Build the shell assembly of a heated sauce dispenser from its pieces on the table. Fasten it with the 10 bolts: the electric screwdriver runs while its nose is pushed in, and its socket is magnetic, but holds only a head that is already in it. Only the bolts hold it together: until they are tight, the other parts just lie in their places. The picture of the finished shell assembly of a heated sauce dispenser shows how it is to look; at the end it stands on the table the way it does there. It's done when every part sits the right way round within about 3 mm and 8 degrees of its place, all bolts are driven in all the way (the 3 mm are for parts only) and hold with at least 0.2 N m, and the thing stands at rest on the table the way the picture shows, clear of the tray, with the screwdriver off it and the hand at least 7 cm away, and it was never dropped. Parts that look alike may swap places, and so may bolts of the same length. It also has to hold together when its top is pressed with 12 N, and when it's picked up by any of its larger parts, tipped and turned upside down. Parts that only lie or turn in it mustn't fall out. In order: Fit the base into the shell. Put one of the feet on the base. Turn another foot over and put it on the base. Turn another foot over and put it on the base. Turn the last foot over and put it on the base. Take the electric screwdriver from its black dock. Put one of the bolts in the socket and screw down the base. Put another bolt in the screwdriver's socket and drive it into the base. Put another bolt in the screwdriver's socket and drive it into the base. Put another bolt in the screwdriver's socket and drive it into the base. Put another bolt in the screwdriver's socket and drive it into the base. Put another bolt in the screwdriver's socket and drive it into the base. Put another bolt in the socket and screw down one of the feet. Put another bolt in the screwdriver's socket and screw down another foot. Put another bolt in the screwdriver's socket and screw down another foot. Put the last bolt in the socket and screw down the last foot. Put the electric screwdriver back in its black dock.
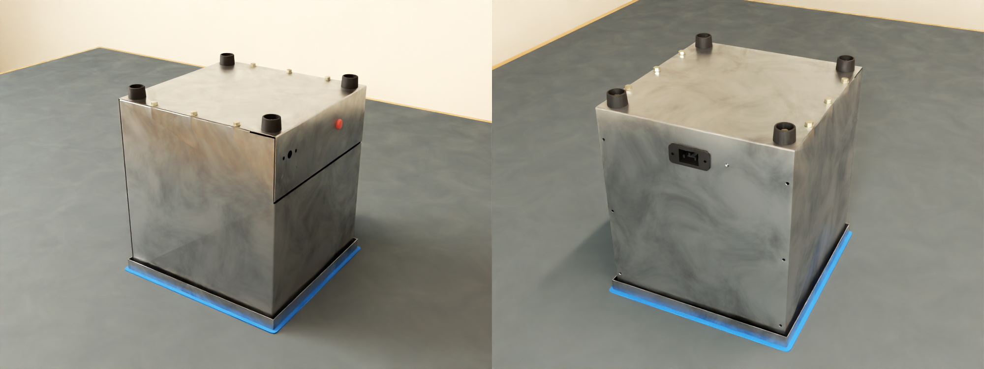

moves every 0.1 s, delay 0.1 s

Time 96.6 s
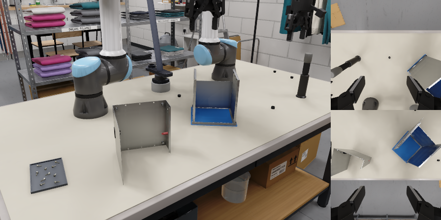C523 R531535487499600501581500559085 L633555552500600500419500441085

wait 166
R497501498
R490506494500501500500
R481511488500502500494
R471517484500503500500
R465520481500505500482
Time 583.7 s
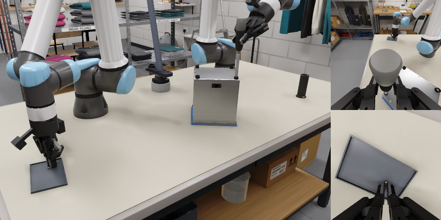C523 R413627441500600501421499562006 L566547516434557452441500581029

L500502500
L500503500
L500504500
hold
L500504501
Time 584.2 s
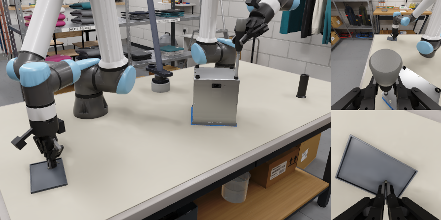C523 R413627441500600501421499562002 L566548516434557451441500581029

hold
hold
L501504500
R500500501
R500499501
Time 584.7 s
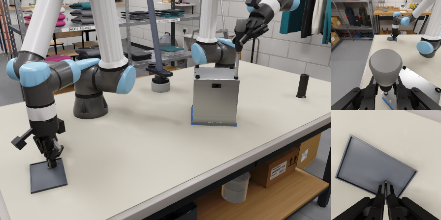C523 R413627441500600501421499562002 L566548516433556451441500581029

R499497500 L500504500
R500492500
R502483501 L500504499
R509475504500502502500
R521472510501507507500
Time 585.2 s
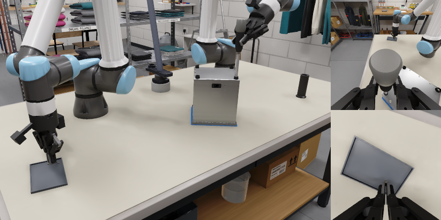C523 R414622442499600501422499562002 L566548516434557452441500581029

R530474515502511512500
R533479518502512513500
R532484518503512513500
R530487517503513513500
R528488516503513514500
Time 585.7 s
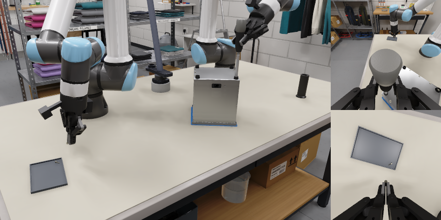C523 R430610450478597506438481576002 L566549516434557452441500581029

R526490515503512513500
R525491514503513514500
R524492513503513514500
R523493513503513513500
R522493514503513513500
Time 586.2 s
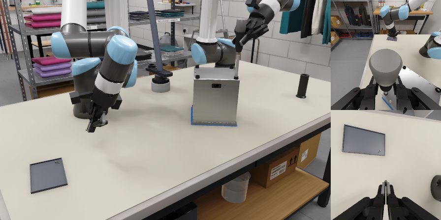C523 R443604457457588517464466587002 L566549516434557452441500581029

R522493514503513513500
R521493513502513513500
R522492512502513514500
R523491512503513514500
R523491512503513513500
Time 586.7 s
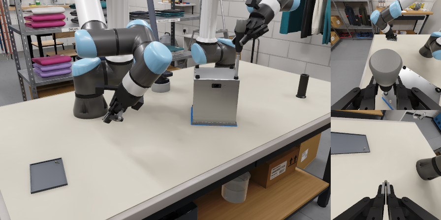C523 R455600464441575531495458591002 L566549516434557452441500581029

R522492512503514513500
R522493512503514514500
R522492513504514514500
R522492513503513513500
R522493513503513513500
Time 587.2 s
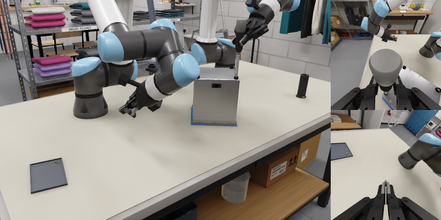C523 R467595471434557549527458586002 L566549516434557452441500581029

R523494513503514514500
R524493512503514514500
R524492511503514513500
R525491512503514513500
R525491514503514514500
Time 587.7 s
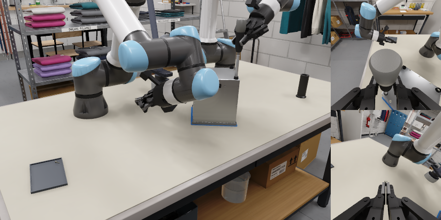C523 R480590478436539566556465575002 L566549516434557452441500581029

R526490515503514514500
R527490515503514513500
R528490515503514513500
R529490516503514513500
R531489517503514514500
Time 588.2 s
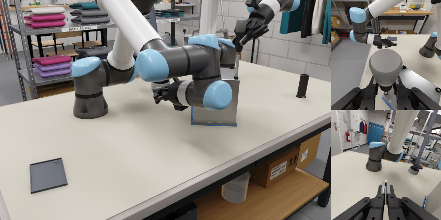C523 R495584486445521581579480558002 L566549516434557452441500581029

R533489519503514514500
R538489522503514513500
R535490526503512511500
R526493530502509508500
R513496527501506504500
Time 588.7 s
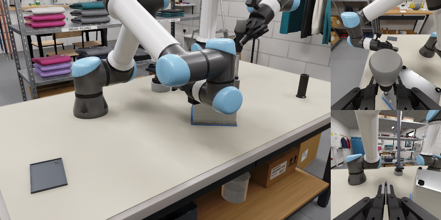C523 R513578498460507591592499540002 L566549516434557452441500581029

R501499521
R496501513
R497501506
R499501501
hold
